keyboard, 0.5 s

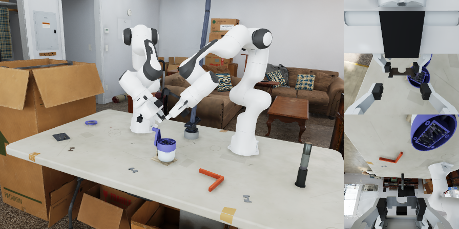R -38 397 1265, 69 71 -15, 22 0 98, 49. L 5 375 1255, -69 71 15, 21 0 98, 62. Camera 662, 1 28 96, 100 -4 0

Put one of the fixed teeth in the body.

R> x9 L> a13 f9 w3 x24
